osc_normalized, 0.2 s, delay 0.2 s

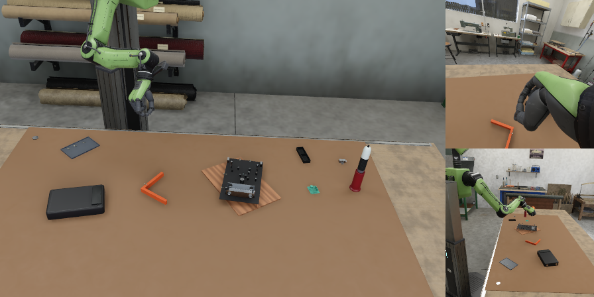R 503 -519 1094, 40 -8 -91, -8 -100 6, 0, tips 18 39 106, 20 51 108, 7 45 63, -11 43 56. Base. Camera 1384 -1539 1953, -38 70 -60, 86 50 4

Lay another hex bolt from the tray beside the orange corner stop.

[0.000, -0.002, -0.132, 0.000, 0.000, 0.000, 1.00, 0.000, 0.000, 0.000, 0.000, 0.000, 0.000, 0.000, 0.000, 0.000, 0.000, 0.000, 0.000, 0.000, 0.000, 0.000]
